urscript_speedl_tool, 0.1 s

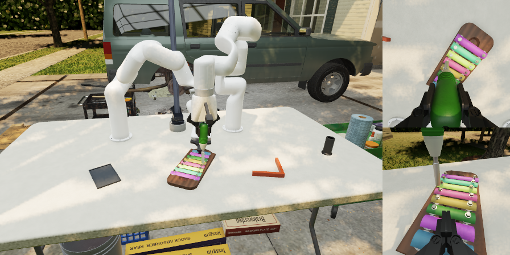R 41 555 988, -11 33 -94, -99 0 12, 0. L 49 404 875, 1 100 -1, -99 1 -17, 35. Camera 1360, 0 41 91, 100 0 0

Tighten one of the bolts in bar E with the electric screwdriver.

speedl(in_tool([0.000, 0.000, 0.000, 0.00, 0.00, 0.00]), a=5) # right
rq_move(255) # right
speedl(in_tool([0.110, -0.010, 0.008, 0.00, 0.00, 0.00]), a=5) # left
rq_move(255) # left
